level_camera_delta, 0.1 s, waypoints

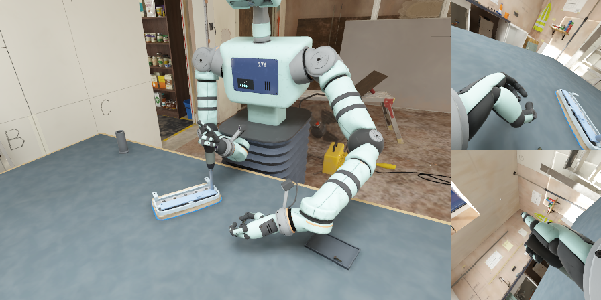R -63 321 715, 3 -41 -91, -97 -23 7, 0, tips 61 77 65, 18 31 73, 4 22 61. L 8 481 554, -61 36 71, 72 -13 69, 6, tips 15 -26 90, 15 -53 91, 5 -37 63. Base. Camera 549, -2 44 90, 100 4 0

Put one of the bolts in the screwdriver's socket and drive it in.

R500504500498500499500t493503501i500499490m500503491 L499500500498499500499t500500500i500500500m500500500 B500500500
